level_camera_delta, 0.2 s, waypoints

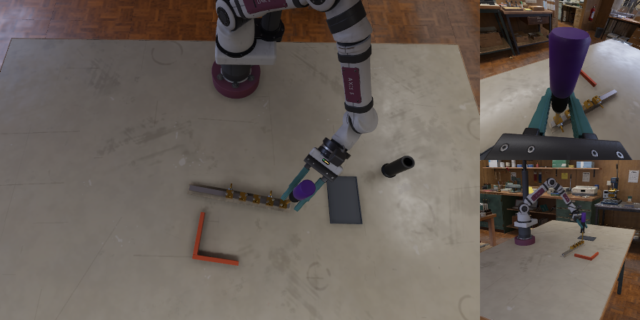R 136 623 92, -56 50 -66, -76 0 64, 29. Camera 781, 1 95 30, 100 -1 0

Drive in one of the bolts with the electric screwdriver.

R500500500500500500471
